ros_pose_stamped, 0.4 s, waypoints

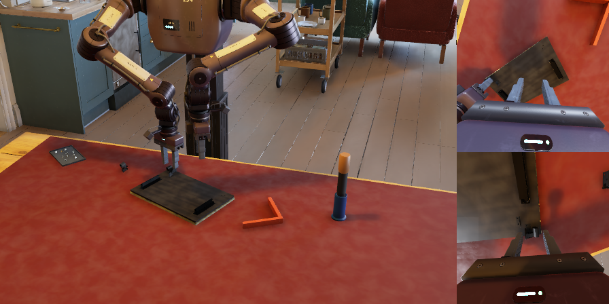R 313 9 51, -1 0 -100, -39 -92 0, 42. L 426 173 177, 0 0 -100, 86 51 0, 38. Base. Camera 1922 746 1007, -85 -27 -46, -30 95 -1
right_pose: {position: {x: 0.3129, y: 0.0091, z: 0.0509}, orientation: {x: -0.980, y: 0.201, z: 0.005, w: 0.001}}
right_gripper: {position: 0.0422}
left_pose: {position: {x: 0.4263, y: 0.1734, z: 0.1767}, orientation: {x: 0.496, y: 0.868, z: 0.000, w: 0.001}}
left_gripper: {position: 0.0380}
base: {forward: 0.0000, left: 0.0000, turn_left: 0.000}

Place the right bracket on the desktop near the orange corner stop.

right_pose: {position: {x: 0.3178, y: -0.0504, z: 0.0773}, orientation: {x: -0.915, y: 0.404, z: 0.002, w: 0.000}}
right_gripper: {position: 0.0352}
left_pose: {position: {x: 0.4263, y: 0.1728, z: 0.1768}, orientation: {x: 0.496, y: 0.868, z: 0.000, w: 0.001}}
base: {forward: 0.0000, left: 0.0002, turn_left: 0.000}
